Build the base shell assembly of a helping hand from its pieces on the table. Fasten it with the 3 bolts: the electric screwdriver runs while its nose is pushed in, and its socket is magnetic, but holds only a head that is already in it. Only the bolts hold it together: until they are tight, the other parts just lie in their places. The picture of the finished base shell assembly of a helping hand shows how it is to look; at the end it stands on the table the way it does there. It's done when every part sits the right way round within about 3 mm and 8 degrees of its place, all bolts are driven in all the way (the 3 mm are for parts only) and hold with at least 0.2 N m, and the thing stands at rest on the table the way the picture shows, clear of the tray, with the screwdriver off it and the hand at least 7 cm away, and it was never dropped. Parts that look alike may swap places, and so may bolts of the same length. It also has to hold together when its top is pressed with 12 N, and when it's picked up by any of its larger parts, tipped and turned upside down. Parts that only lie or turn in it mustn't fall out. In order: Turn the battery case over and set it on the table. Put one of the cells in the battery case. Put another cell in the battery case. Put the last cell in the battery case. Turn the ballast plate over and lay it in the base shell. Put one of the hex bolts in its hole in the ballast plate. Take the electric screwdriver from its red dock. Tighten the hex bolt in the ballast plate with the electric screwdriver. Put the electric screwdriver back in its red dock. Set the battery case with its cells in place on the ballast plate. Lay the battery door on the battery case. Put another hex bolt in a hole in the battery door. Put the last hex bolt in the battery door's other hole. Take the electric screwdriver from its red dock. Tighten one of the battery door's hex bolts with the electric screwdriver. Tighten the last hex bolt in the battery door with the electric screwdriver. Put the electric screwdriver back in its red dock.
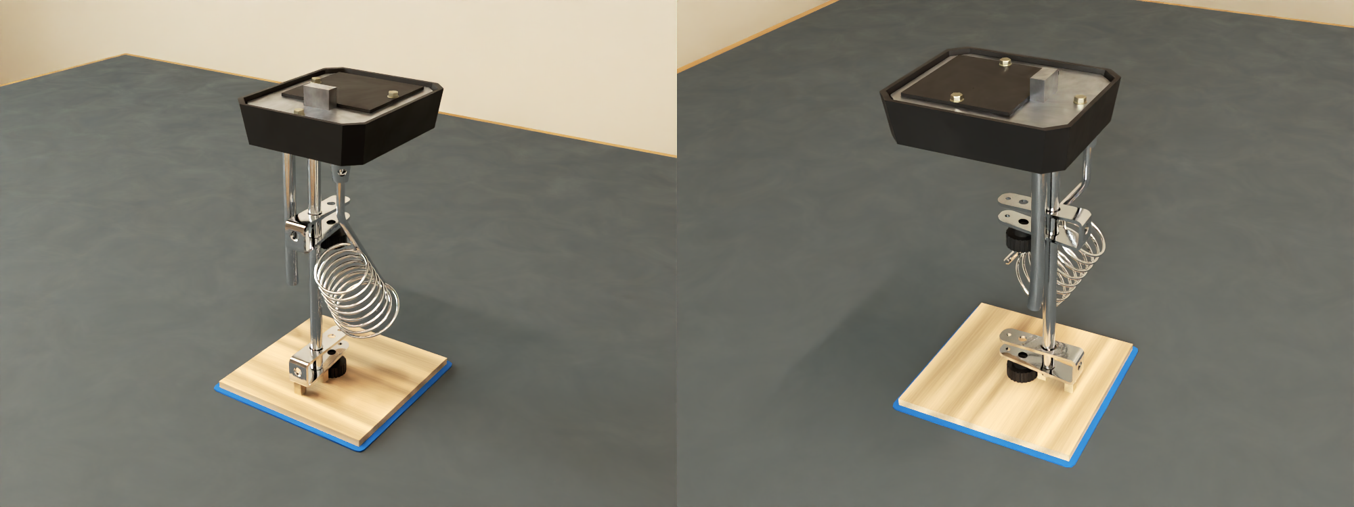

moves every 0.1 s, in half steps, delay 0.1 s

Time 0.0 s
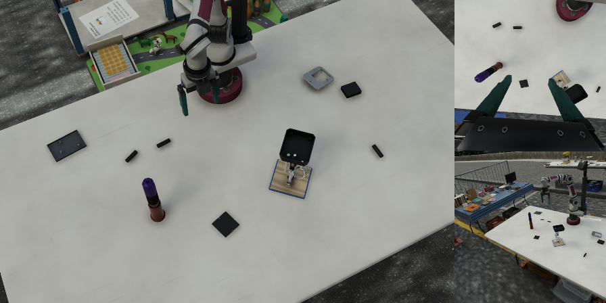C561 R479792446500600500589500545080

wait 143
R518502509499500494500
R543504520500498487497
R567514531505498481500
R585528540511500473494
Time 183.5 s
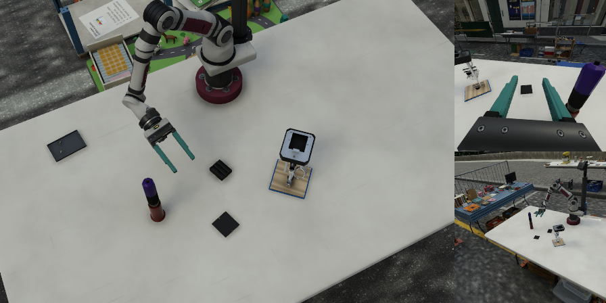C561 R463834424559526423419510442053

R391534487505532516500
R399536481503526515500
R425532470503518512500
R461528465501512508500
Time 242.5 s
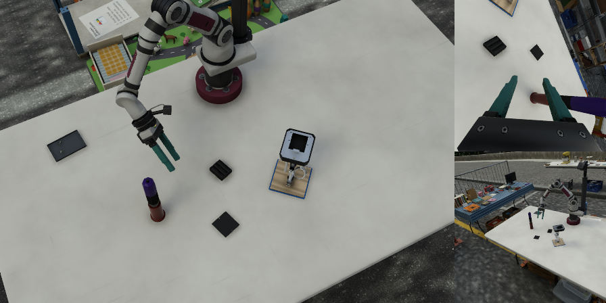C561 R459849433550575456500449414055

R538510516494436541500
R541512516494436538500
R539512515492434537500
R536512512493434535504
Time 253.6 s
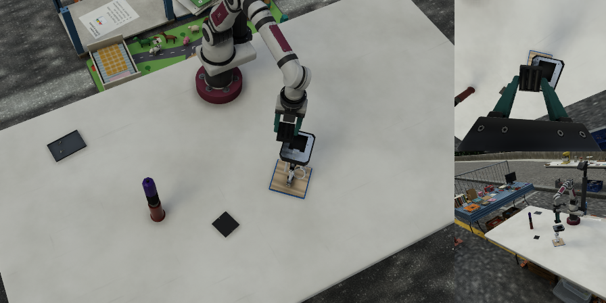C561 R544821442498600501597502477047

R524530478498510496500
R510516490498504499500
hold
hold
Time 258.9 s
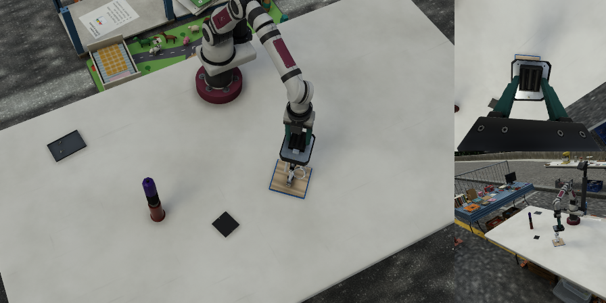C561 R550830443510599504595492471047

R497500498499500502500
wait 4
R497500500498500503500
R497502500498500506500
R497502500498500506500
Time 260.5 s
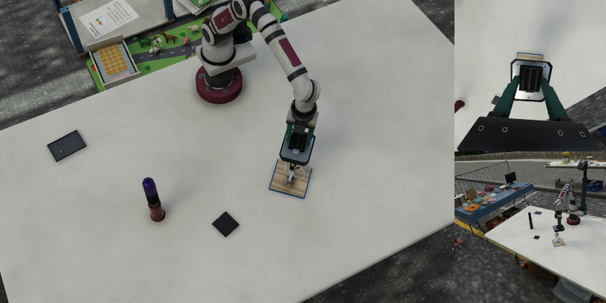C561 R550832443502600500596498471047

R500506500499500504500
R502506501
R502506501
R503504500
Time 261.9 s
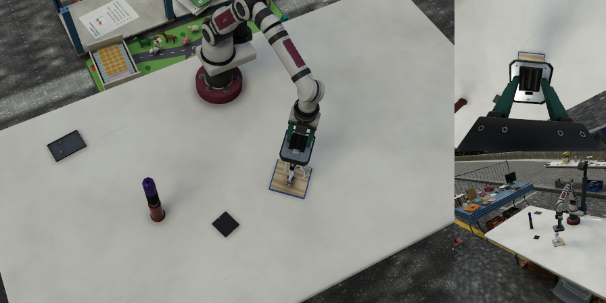C561 R550834443499600499596501471061

hold
hold
hold
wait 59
R500494500500500500504
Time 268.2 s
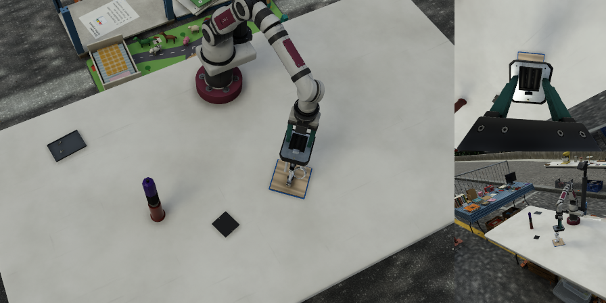C561 R550834443499600499596500471053

R496472499
R488450493500504500500
R464444475500512500500
R441454455502518501503
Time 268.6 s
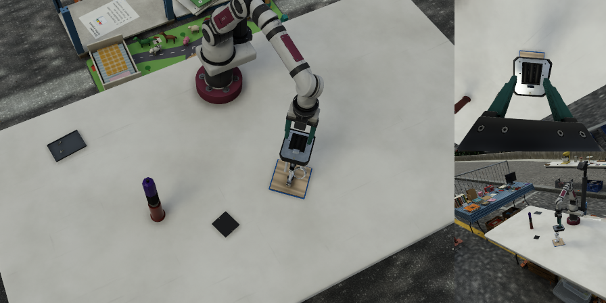C561 R548826442499600499595500468057

R428478443502522501500
R425502437500522500504
R425518437500522500500
R425528437499522502503
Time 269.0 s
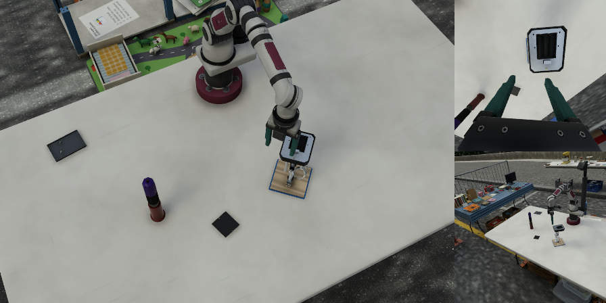C561 R533823429500600500589500454064

R425540437499520502500
R423548439499518502503
R425554443499516502500
R428558445497516500504
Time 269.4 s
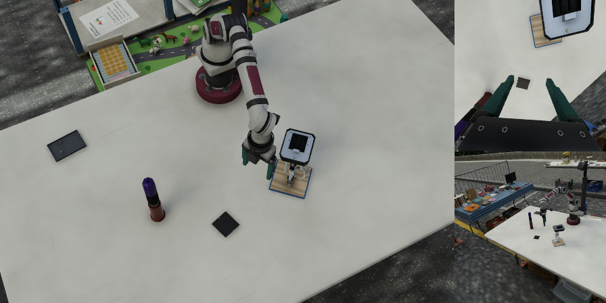C561 R515833415500600501580501440070

R433564446497516500500
R440568449499514502500
R446574452499512502500
R452580454497510500500
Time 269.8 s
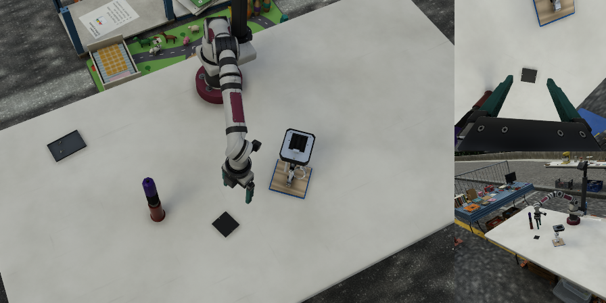C561 R503845405500600501574501433074

R458584460497508500500
R467584467497506500500
R477570477497504500500
R488552486
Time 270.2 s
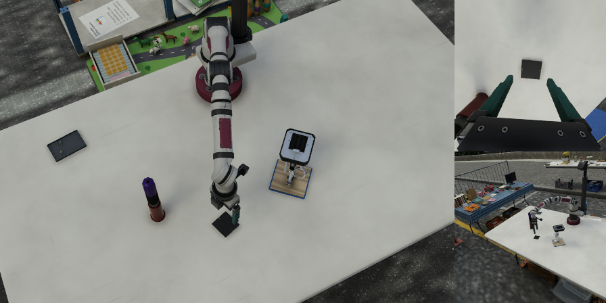C561 R495863397500600501570501429074

R496530495
hold
R501502498
hold
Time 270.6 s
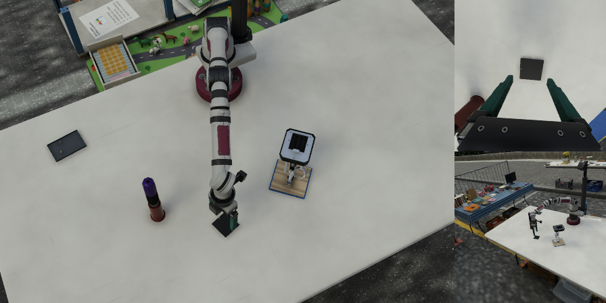C561 R494868396500600500570500428074

hold
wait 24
R500504500
R503522502
R506542505
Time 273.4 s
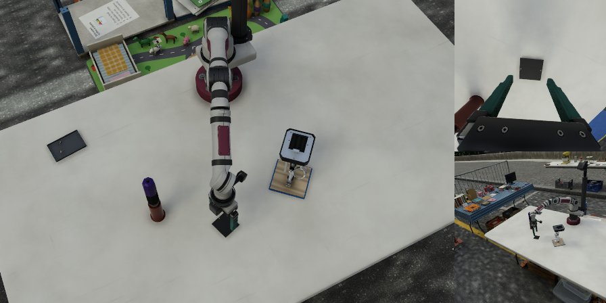C561 R494868396500600500570500428074

R508550506
R506550505
R503538502
R502526501
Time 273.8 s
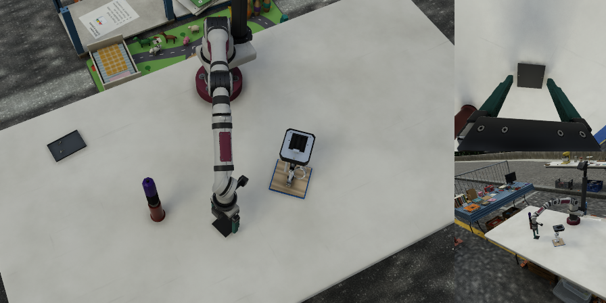C561 R495878397500600500570500429074

R502514501
R502506501
hold
hold
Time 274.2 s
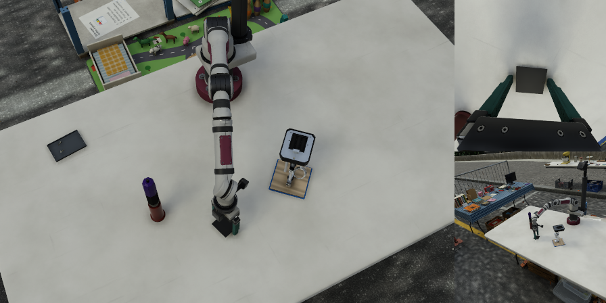C561 R496882398500600500570500428074

R500500500500500500460
R500500500500502500460
R500500500500500500460
R500498500500500500460
R500500500500500500490
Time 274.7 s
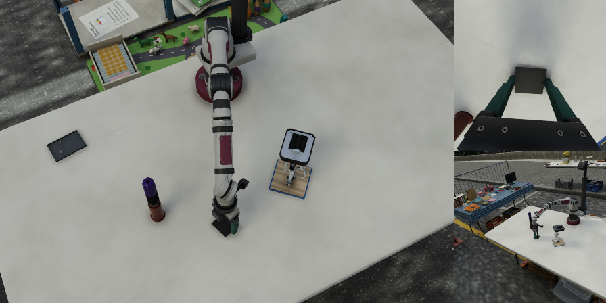C561 R496882398500600500570500428064

R500500500500500500490
R500500500500500500490
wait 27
R500488500
R498462499
R504436501500498500500
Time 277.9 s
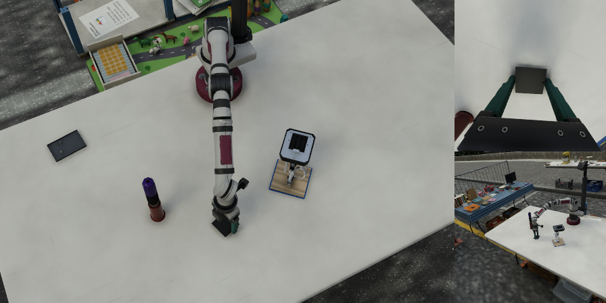C561 R496881398500600500570500428064

R513420510
R522412517502496501500
R529410522502494501500
R532412524503492500500
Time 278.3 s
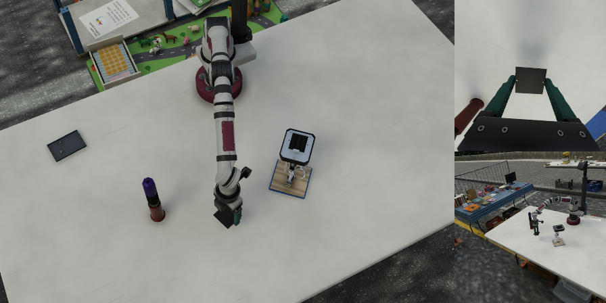C561 R498865399499600499571500430064

R538416526503492500500
R543420530503490500500
R546424535503488500500
R550426540503488500500
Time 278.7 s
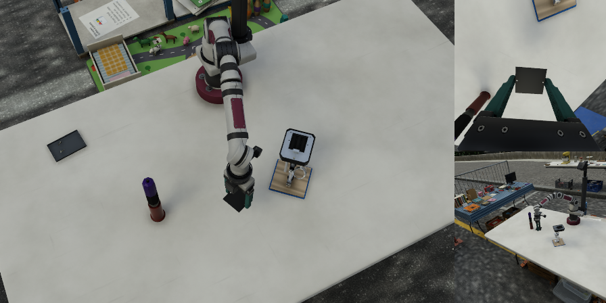C561 R506846405499600499575500434064

R556428542501486498500
R562432545501484498500
R565440547503484500500
R568448552503482500500
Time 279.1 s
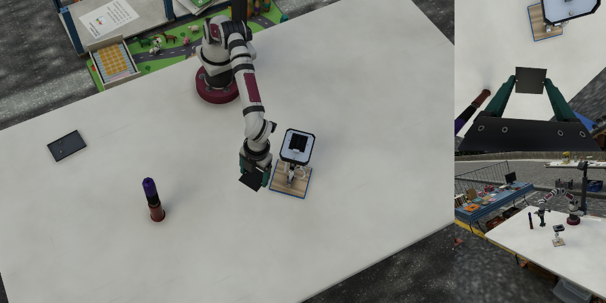C561 R520829415500600499583500444064

R570456553503480500500
R574468554503478500500
R578480557503478500500
R572496557501478498500
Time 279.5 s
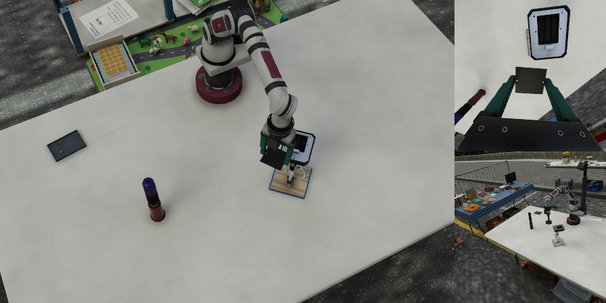C561 R533821425499600499589500455064

R564518551501480498500
R552534540501484498500
R532540524501490498500
R516532512
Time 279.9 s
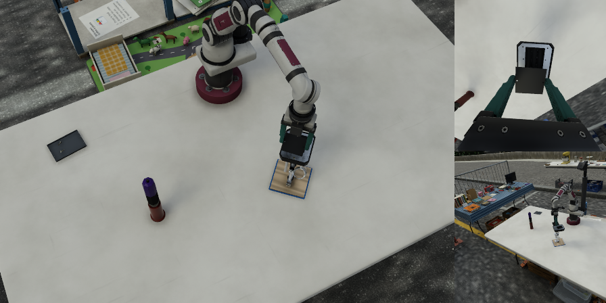C561 R547825436499600500595500470064

R506516505
R502504501500498500500
R500500500
hold
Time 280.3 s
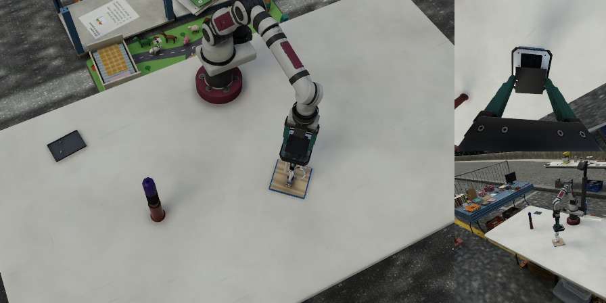C561 R549828437500600500596500471064

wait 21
R502502507
R506504522
R507508533500502500500
R509512532
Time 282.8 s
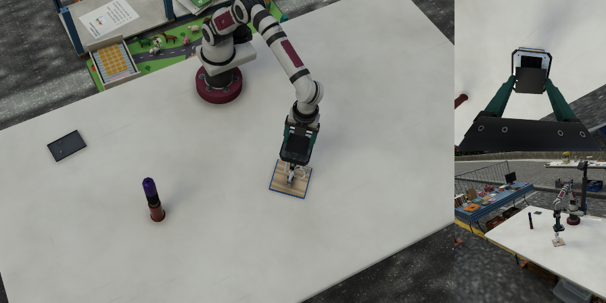C561 R549828440500600500596500471064

R509516522
R504516508
R500512500
R500508497
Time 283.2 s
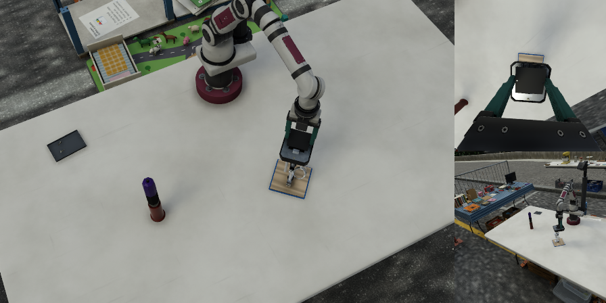C561 R551832444500600500595500470064

R500506497
hold
hold
hold
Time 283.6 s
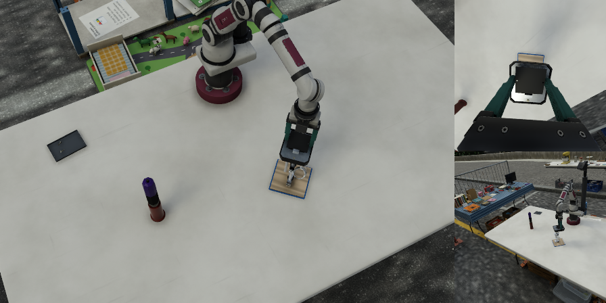C561 R551833444500600500595500470064

hold
hold
hold
R500500500500500500514
R500500500500500500505
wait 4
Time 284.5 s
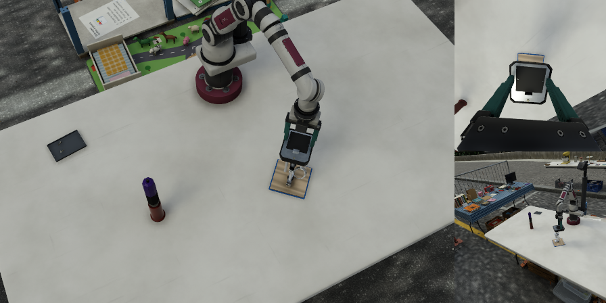C561 R551833444500600500595500470069

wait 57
R497496500
R489474502500504500500
R475450503498510499496
R448442506498524499500
R422448506500536500493
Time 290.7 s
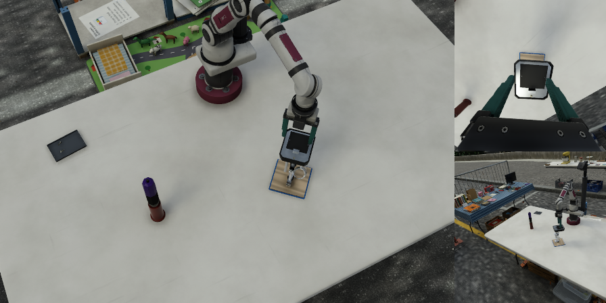C561 R548827444500600499594499467069

R405460506500546500500
R396470504500552500496
R394482507500554500500
R394490510500558500497
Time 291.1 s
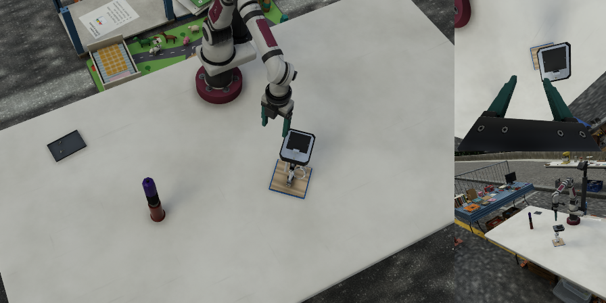C561 R526817445502600498576497435058

R396498508499562502500
R394504507500564503496
R390508509500566500500
R387510509500568500497
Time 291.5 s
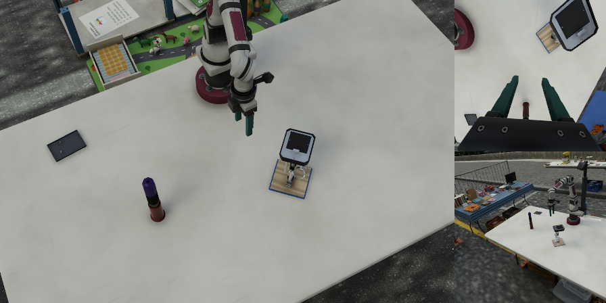C561 R503817447502600496538496408051

R390514509499568502500
R394518507499570502496
R397524507499570502500
R399526511499570502497
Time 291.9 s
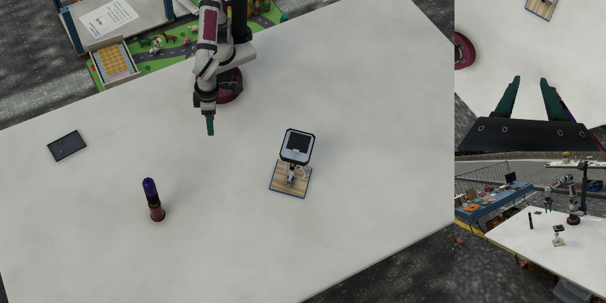C561 R482820448502600495494495400044

R398528515499572502500
R397532517497572500496
R397534520497570500500
R396534521498570503497
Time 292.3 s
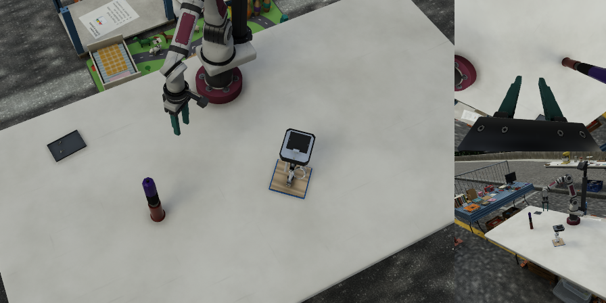C561 R457827452500600493439494421037

R396536521496570502500
R396538521497568500496
R395538525497566500500
R395538528496564502497
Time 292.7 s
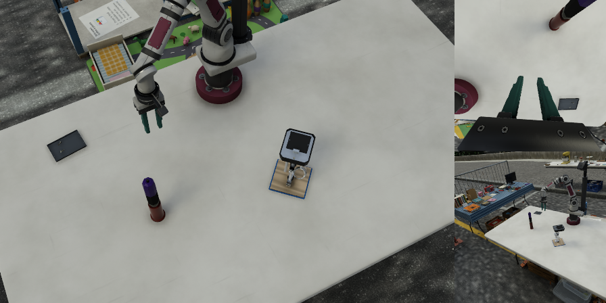C561 R438834456498600491411494455030

R395540525496562502500
R396542521496562502497
R400542522496560502500
R405544523496556502500
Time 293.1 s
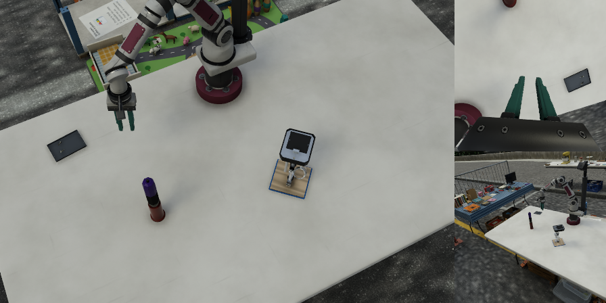C561 R413843461495599490400495507024

R403544522496552502500
R403544519496550502500
R403546514496548502500
R403548512496544502503
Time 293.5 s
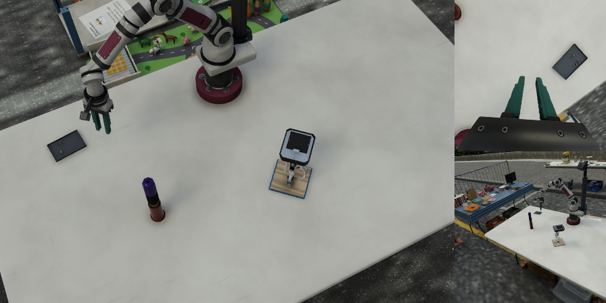C561 R395852465492599490408497540024

R403546509496540502500
R405544506498538503496
R413542502498532503500
R426538499496526502500
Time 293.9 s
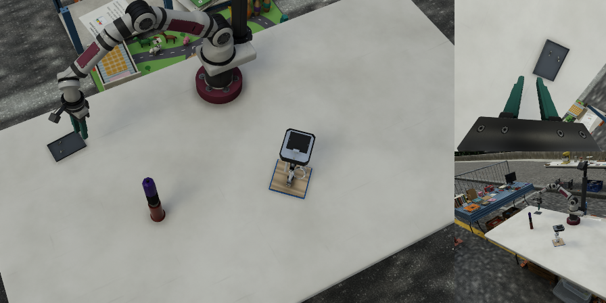C561 R375861467490599491425499566026

R439534494498520503500
R452530491498514503500
R462528494498510503500
R474526495498506503500
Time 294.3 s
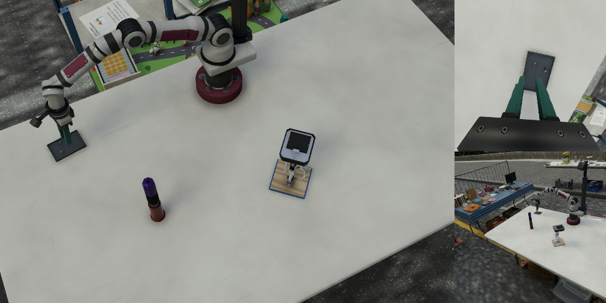C561 R361869466489599491436500577023

R487516497
hold
hold
hold
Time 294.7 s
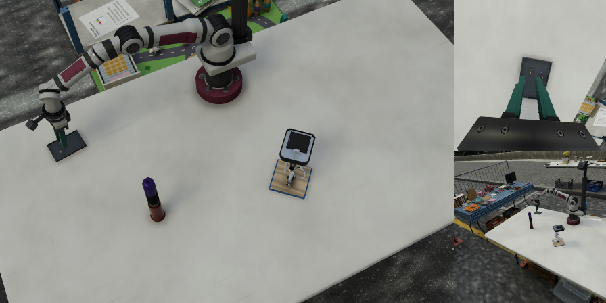C561 R358872466488599490438500578023

hold
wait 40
R497506498500500500496
R492514494500498500500
R488520489500496500491
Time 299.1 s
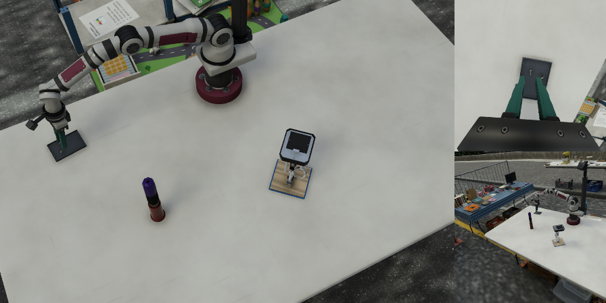C561 R358873465488599490438500578023

R485522486500496500500
R486524489500496500500
R489524492
R492522494499498502500
